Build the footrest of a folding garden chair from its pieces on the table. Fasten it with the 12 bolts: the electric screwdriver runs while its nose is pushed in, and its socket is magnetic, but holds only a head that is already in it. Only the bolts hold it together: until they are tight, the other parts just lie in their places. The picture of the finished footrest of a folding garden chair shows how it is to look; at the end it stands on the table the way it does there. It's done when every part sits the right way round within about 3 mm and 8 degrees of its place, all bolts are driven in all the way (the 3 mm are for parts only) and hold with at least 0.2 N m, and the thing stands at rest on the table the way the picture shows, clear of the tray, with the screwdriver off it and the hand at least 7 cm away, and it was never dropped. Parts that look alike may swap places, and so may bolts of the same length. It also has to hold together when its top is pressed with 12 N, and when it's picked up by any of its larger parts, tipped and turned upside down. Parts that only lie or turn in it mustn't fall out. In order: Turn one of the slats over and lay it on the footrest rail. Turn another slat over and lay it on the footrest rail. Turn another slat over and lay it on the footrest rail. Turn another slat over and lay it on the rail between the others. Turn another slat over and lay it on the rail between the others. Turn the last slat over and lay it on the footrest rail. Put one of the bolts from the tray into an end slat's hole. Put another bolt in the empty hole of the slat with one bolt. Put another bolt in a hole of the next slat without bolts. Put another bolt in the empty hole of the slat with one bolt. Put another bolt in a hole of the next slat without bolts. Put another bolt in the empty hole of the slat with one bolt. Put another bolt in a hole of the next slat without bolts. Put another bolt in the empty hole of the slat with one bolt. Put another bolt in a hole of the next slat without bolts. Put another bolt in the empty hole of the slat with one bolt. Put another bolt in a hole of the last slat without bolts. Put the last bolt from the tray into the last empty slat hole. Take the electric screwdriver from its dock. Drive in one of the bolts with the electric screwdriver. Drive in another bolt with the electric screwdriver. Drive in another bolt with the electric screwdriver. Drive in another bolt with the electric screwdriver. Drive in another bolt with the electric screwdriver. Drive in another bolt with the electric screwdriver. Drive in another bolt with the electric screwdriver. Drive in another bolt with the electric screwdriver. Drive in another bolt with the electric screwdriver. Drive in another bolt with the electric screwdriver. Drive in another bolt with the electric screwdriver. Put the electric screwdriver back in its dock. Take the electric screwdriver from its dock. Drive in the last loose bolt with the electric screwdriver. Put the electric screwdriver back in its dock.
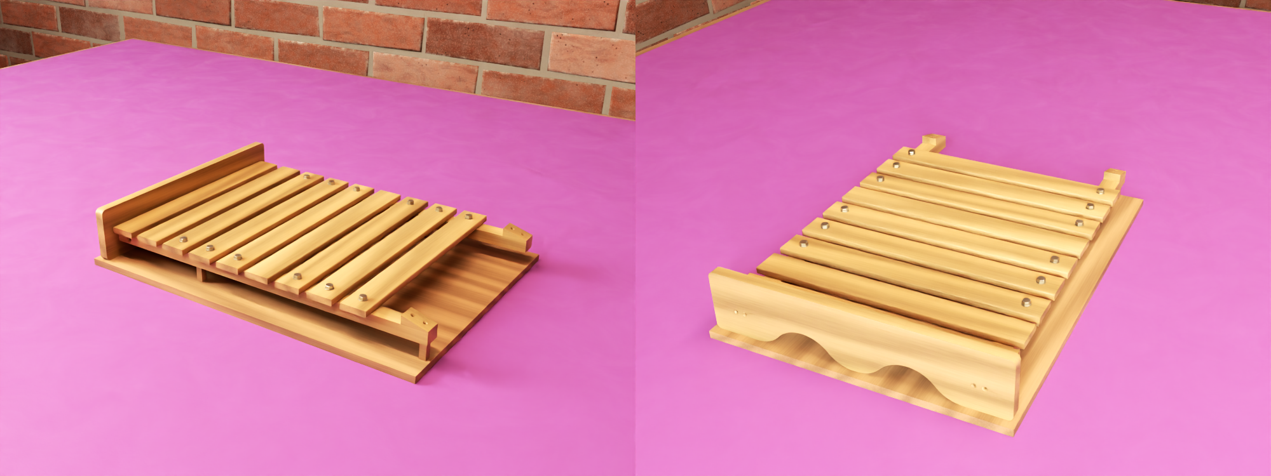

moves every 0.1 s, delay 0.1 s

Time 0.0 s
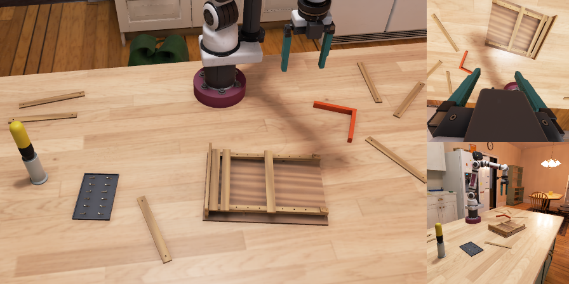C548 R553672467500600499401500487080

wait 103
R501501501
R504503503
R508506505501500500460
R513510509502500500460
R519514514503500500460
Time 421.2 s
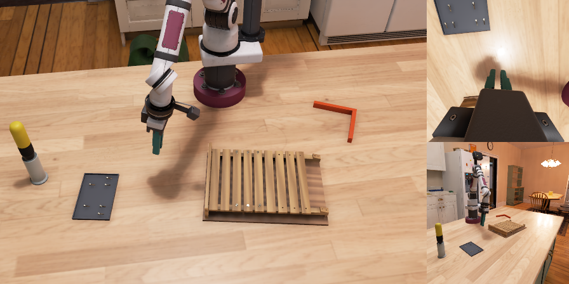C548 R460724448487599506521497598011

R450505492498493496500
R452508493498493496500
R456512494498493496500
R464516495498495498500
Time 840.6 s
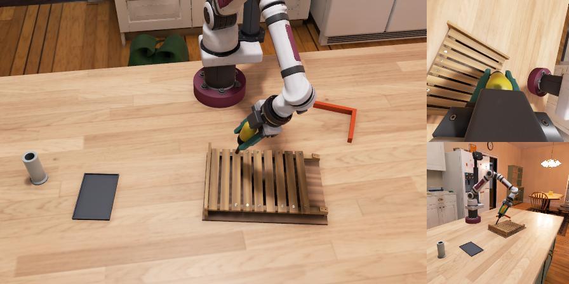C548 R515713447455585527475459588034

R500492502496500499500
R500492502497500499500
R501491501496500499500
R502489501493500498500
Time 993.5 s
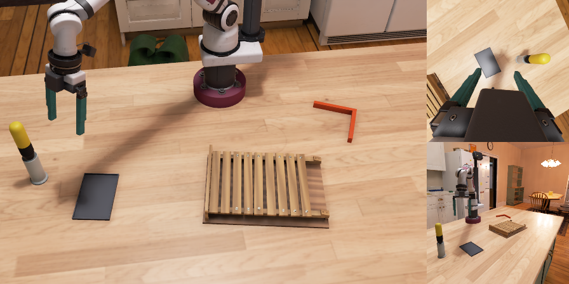C548 R416690436483596478414496551076

R551513491504494498500
R552514490503493498500
R552514490503493497500
R552513489503494497500
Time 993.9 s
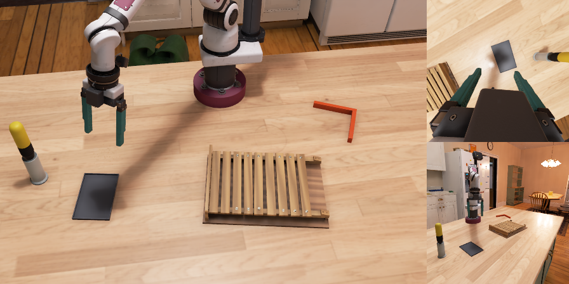C548 R438696432487597482410496543076

R551513489503494498500
R549514491504493498500
R548514492504493497500
R549514490503494497500
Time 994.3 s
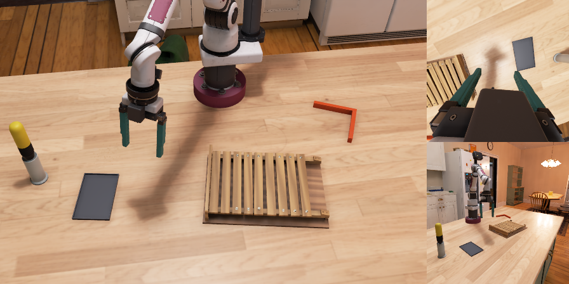C548 R460702427490598485406496534076

R550513490503494498500
R550513490503493498500
R549513490503493497500
R549514489503494497500
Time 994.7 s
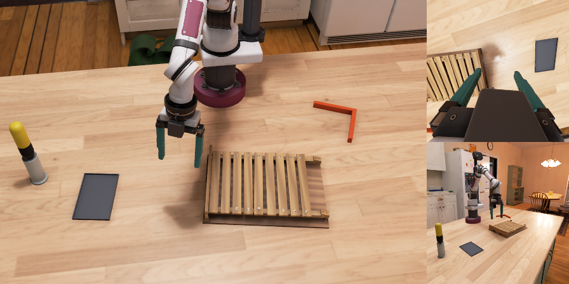C548 R481707423493599490403496524076

R550515488503494498500
R550515488503493498500
R550515489503493497500
R551516489502494497500
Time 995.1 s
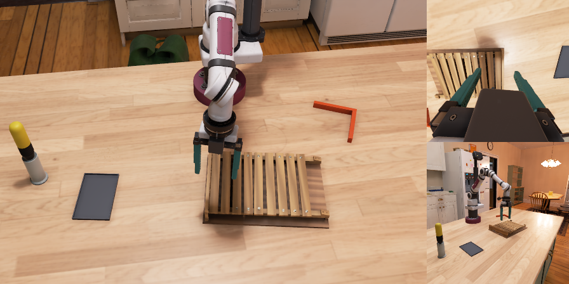C548 R503714418496600495401497515076

R549517490502495498500
R545518492502496498500
R539520492501497498500
R532522492500498499500
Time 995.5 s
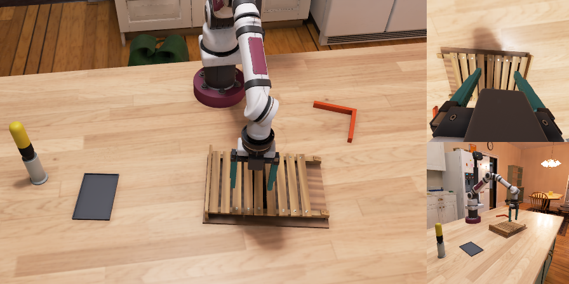C548 R524721414498600499400499507076

R522522494
R513520496
R507516497
R503511499500499499500
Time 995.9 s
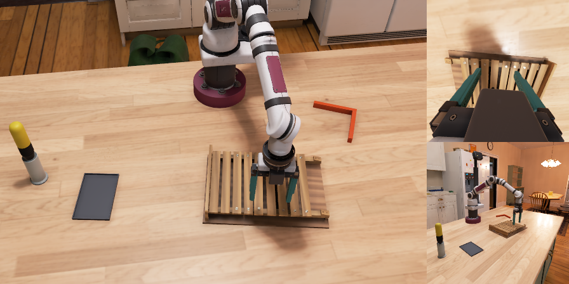C548 R534730412499600499400499505076

R502506499
hold
hold
hold
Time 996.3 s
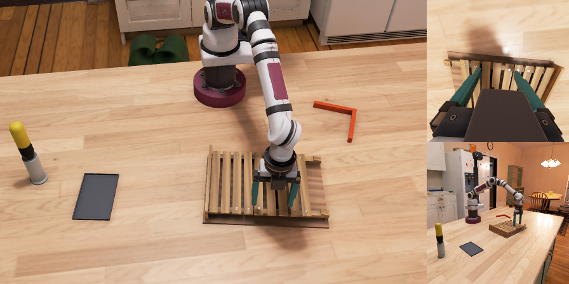C548 R535733411500600499400500505076

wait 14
R500501500
R500504500
R500507500
R500510500
R500511500
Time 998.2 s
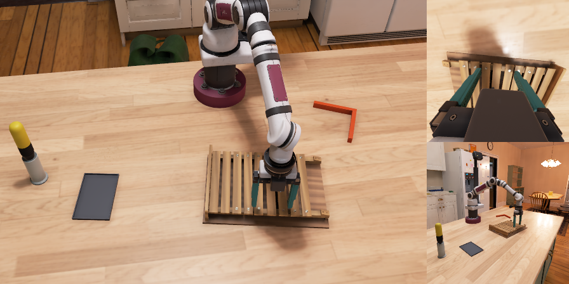C548 R535735411500600499400500505076

R500510500
R500507500
R500505500
R500503500499500500488
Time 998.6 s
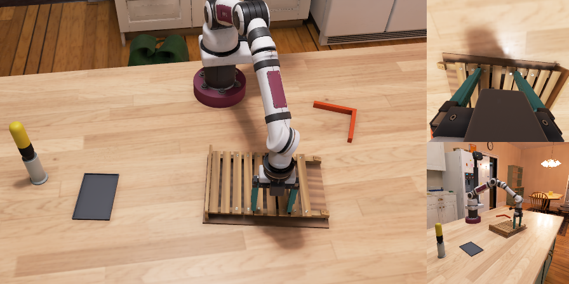C548 R535739411500600499400500505076

R501501500
R501500500500500500487
R501500500
R501500500
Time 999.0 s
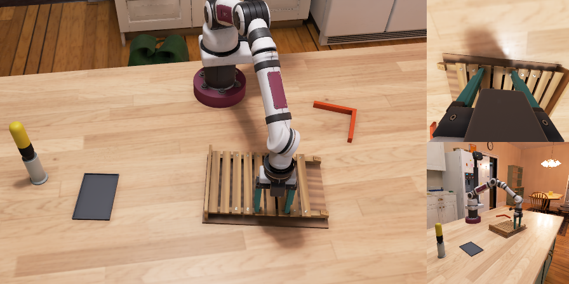C548 R535740411500600498400500505063

hold
hold
hold
hold
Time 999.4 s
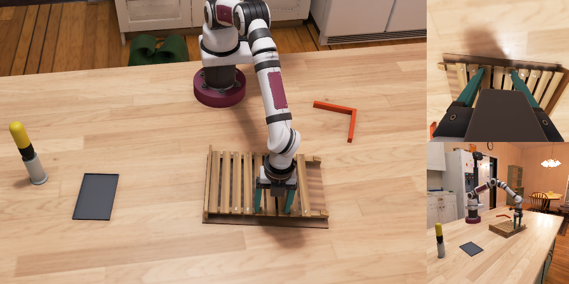C548 R535740411500600499400500505062

hold
hold
hold
R501500500500500500511
hold
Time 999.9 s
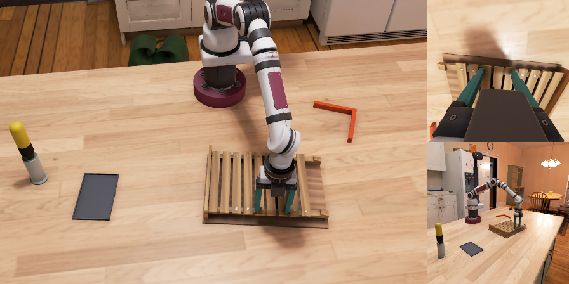C548 R535740411499600499400500505062

hold
hold
hold
hold
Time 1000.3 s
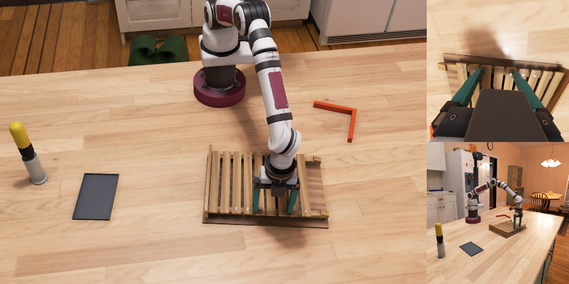C548 R536740411499600499400500505073

R500498500
R500495500
R500491500
R500488500
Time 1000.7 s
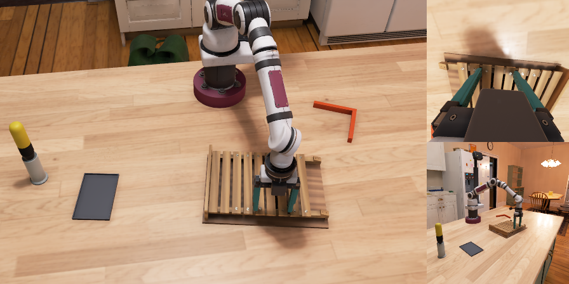C548 R536738411499600499400500505073

R500488500
R500489500
R500492499
hold
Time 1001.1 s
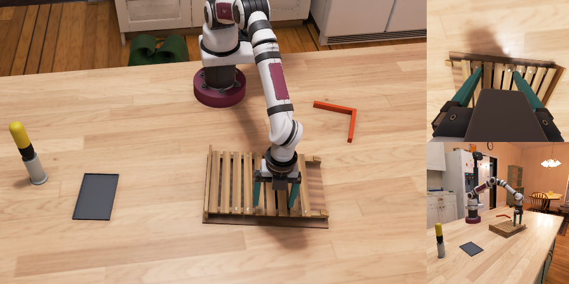C548 R536733411499600498400500505073

hold
R500500500
hold
hold
hold
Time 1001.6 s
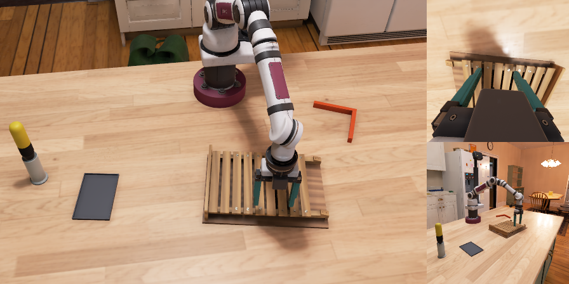C548 R536733411499600499400500505073

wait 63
R500499500
R499496500
R498491500
R495484501500501500500
R490479502500501500487
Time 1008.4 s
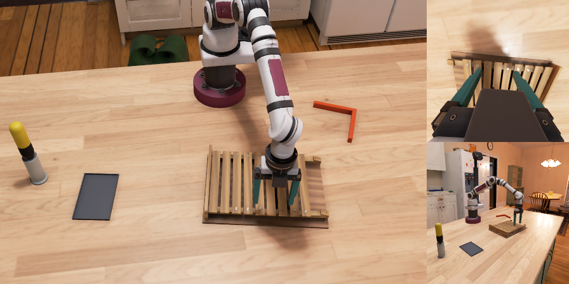C548 R535730411500600498400500505073

R481477503499502500500
R472476504499503501500
R464478505499503501500
R458481507498505501500
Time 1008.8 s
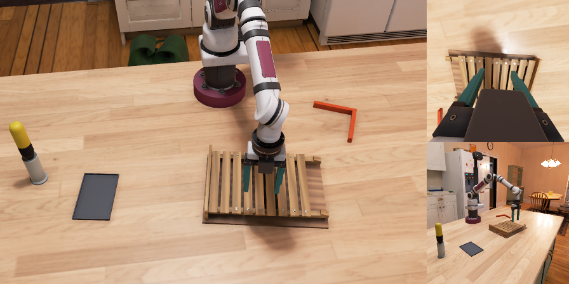C548 R525720413499600497400499508060

R453483508497506502500
R451484508497506502500
R451485509498506502500
R451487510498507502500
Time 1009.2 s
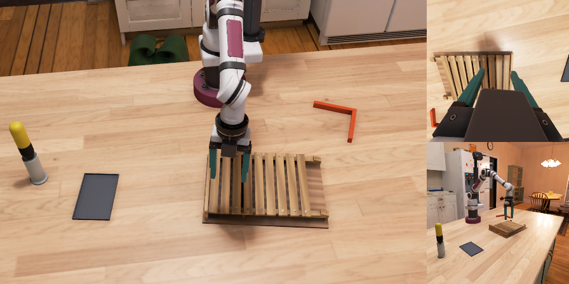C548 R505712416498600492401499517060

R451488510497507502500
R450487511497506502500
R449487511497506503500
R448487510497507503500
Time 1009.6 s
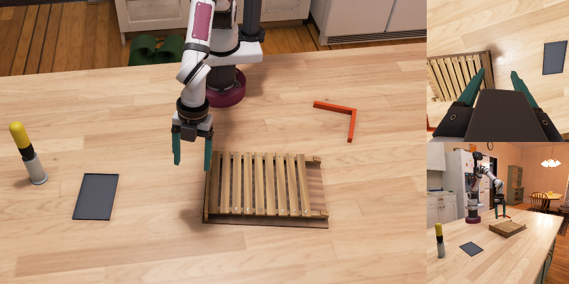C548 R484706421495599487403499526060

R447487509498507502500
R448487509498507502500
R448489510497506503500
R448489510497506503500
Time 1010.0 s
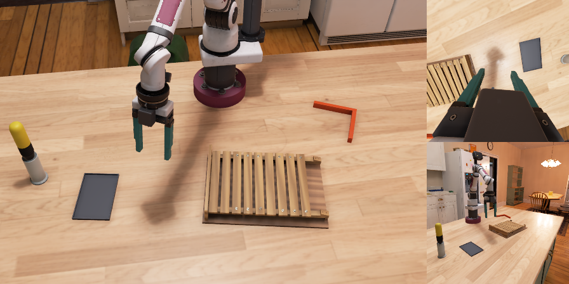C548 R461701426491598484407498536060

R449487509497507502500
R450487508497507502500
R449487508497507502500
R447487509496507503500
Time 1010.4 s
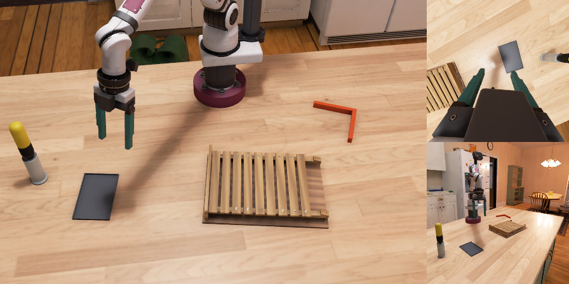C548 R439695430488597480410498544060

R448487509496507503500
R449487509497507502500
R449488510497506502500
R447488510497506503500
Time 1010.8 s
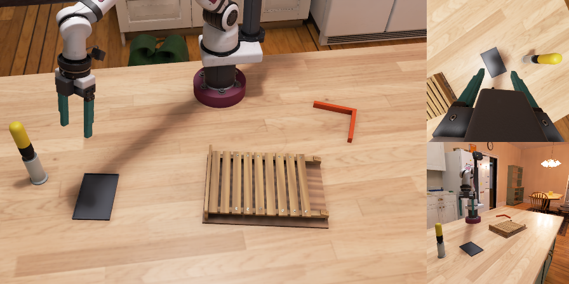C548 R417689434484596476415499553060

R447489508497507503500
R449491507497506502500
R451494508497505502500
R455497508497504502500
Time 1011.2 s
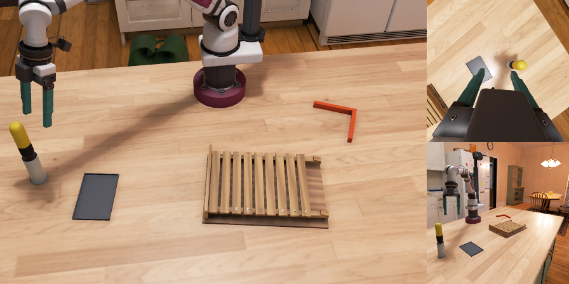C548 R395685438480594474420499560060

R462502506
R469508504
R478513503
R486515503
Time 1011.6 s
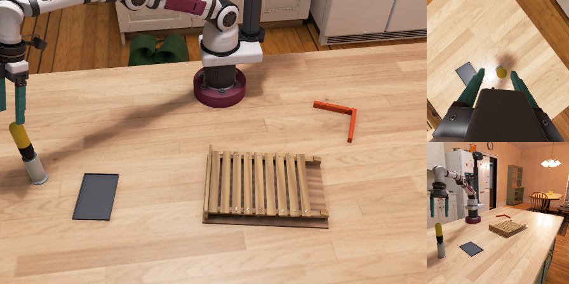C548 R380687441478594473422500562060

R492512502
R495508500
hold
R499501499500501500500
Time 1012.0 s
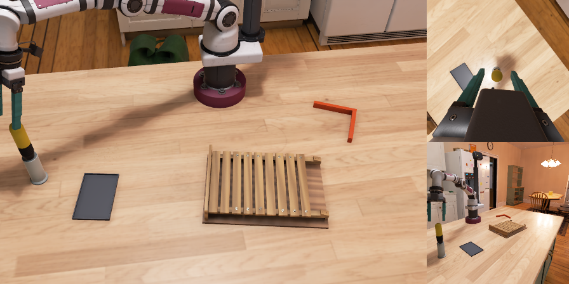C548 R377691442478594473422500562060

R500500500
hold
hold
hold
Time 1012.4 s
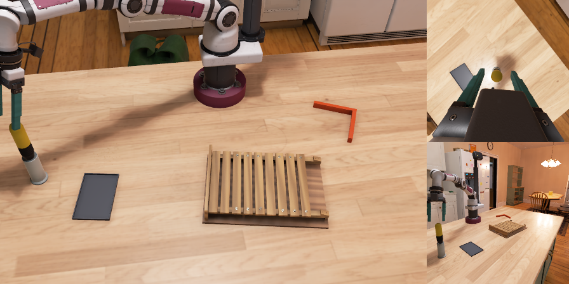C548 R377691442478594473422500563060

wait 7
R500501500
R500505500
R500511499
R500519499
R500527500
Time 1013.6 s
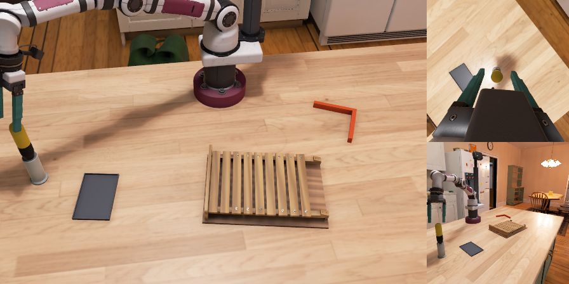C548 R377694442478594473422500563060

R500533500
R500535499
R500532500
R500527500
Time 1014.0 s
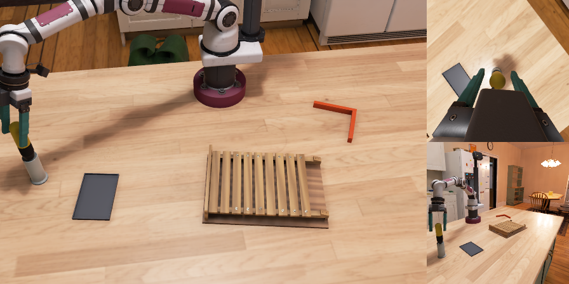C548 R377708442478594473422500563060

R500522500
R501517500
R500510500
R500506500500500501460
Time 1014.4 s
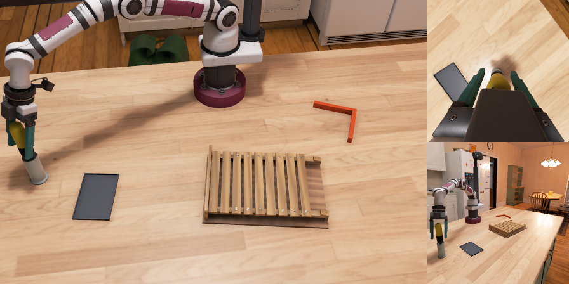C548 R377718442478594473422500563060

R500502500500500500460
R500500500500500500460
R500500500500500500460
R500500500500500500464
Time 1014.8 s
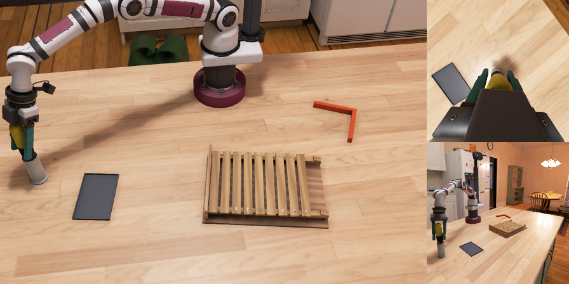C548 R377719442477594473422499563036

hold
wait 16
R500496500
R500491499
R500481500
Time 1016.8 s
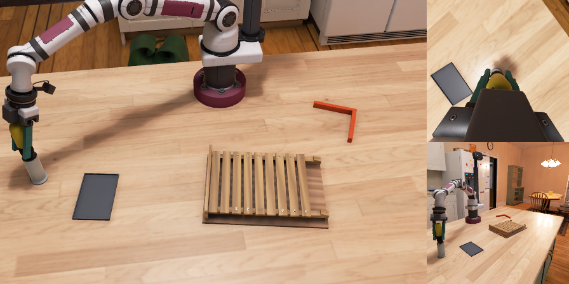C548 R377719442477594473422499563034

R501472501
R501463502
R500457502
R501457501
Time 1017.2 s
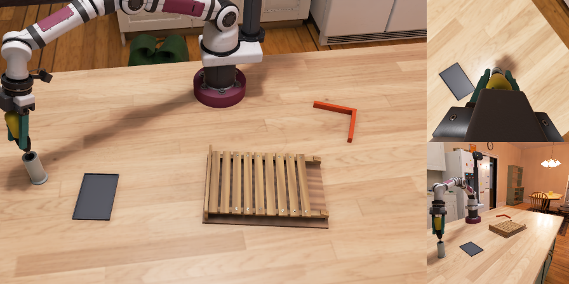C548 R377708442477594473422499563034

R503461499
R509468497500499500500
R515474496
R526481494500499500500
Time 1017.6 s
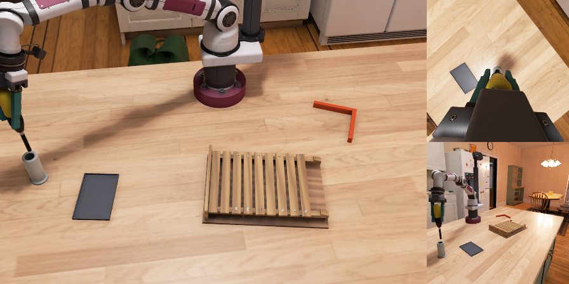C548 R379691442477594473422499563034

R536486493501498499500
R545492492501496499500
R551496491501495499500
R554499491502495499500
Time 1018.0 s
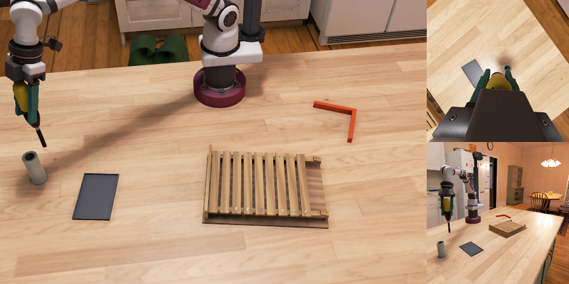C548 R394685438478594472420499560034

R554501490502495499500
R553503489502495499500
R553504489501494499500
R553503489501494499500
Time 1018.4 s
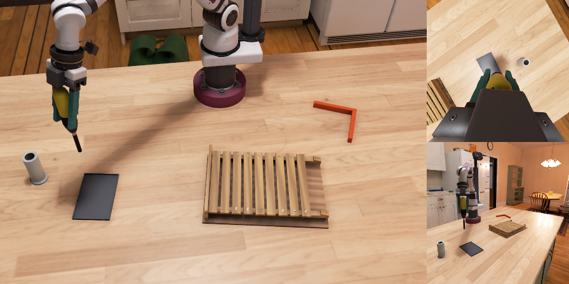C548 R417686434480594473416497554034

R553502488501494499500
R553503489501494499500
R552502489500494499500
R551502489500494499500
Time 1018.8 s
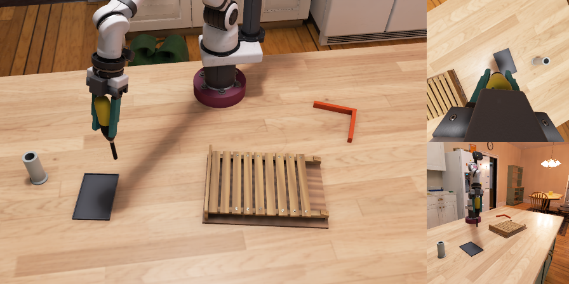C548 R440687428482594472411497546034

R552503489500494499500
R552503488500494499500
R552502487500493499500
R553502487500493499500
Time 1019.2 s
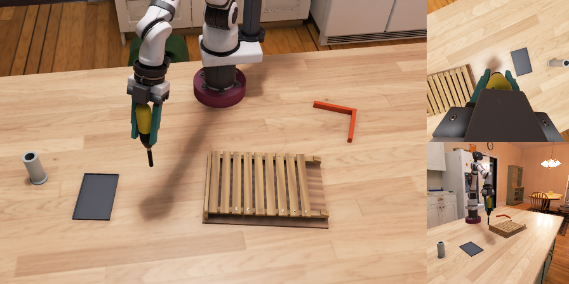C548 R462689423484594470408497539034

R554501488499493499500
R555501489499493499500
R554501489499493499500
R553503489499493499500
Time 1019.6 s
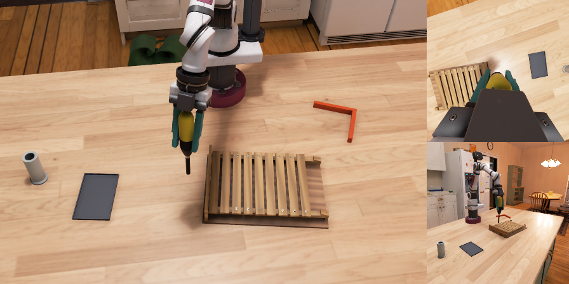C548 R486690418487594468404497529034

R552505489499493498500
R550506490499494498500
R549508490499494499500
R543512491
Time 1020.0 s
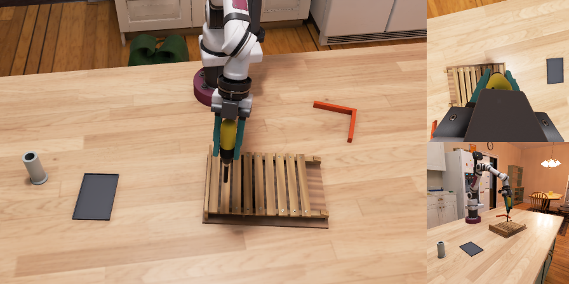C548 R508692413491594466402498520034

R535515492500497499500
R524517494
R515518495
R509515497
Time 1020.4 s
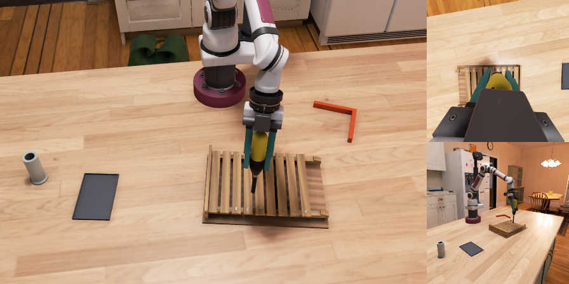C548 R523698410493594466401498516034

R504510498
R502505499
hold
hold
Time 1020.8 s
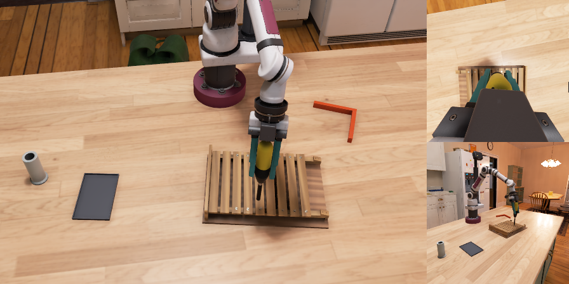C548 R526703409493594465401499515034

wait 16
R501500499
R505503498500500503500
R509507498500500507500
R512510497501500509500
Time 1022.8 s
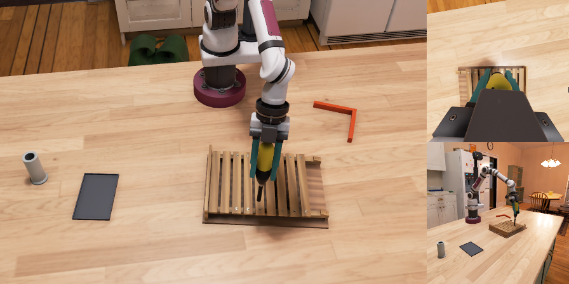C548 R527704409492594466401497516034

R513510496501500510500
R512508497500500508500
R509507497500499506500
R504505499
